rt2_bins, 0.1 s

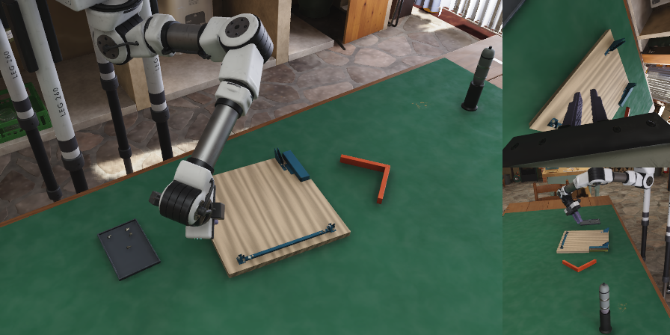R 652 -106 87, -28 55 -79, -53 60 60, 17. Base. Camera 1219 -586 896, -51 54 -67, 73 69 0

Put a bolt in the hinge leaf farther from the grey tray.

0 121 120 128 126 141 110 217 128 128 128
